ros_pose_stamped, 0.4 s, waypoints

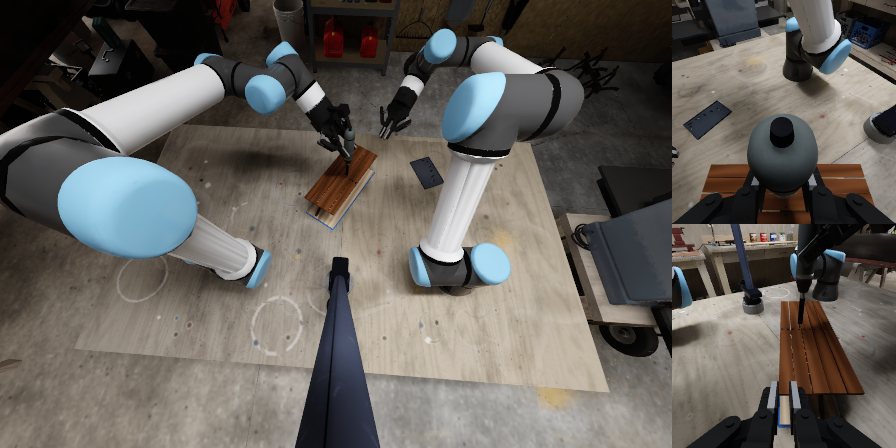R 530 -137 199, -75 44 -49, 51 86 0, 10. L 378 4 284, -36 -64 -69, -87 50 -1, 31. Camera -103 4 839, 37 3 -93, 7 -100 0
right_pose: {position: {x: 0.5299, y: -0.1368, z: 0.1995}, orientation: {x: -0.228, y: -0.834, z: -0.131, w: 0.485}}
right_gripper: {position: 0.0100}
left_pose: {position: {x: 0.3782, y: 0.0044, z: 0.2844}, orientation: {x: 0.457, y: -0.796, z: 0.204, w: 0.340}}
left_gripper: {position: 0.0310}

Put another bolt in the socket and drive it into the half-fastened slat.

right_pose: {position: {x: 0.4937, y: -0.1151, z: 0.1730}, orientation: {x: -0.228, y: -0.834, z: -0.131, w: 0.485}}
left_pose: {position: {x: 0.3771, y: 0.0047, z: 0.2791}, orientation: {x: 0.457, y: -0.796, z: 0.204, w: 0.340}}
left_gripper: {position: 0.0102}
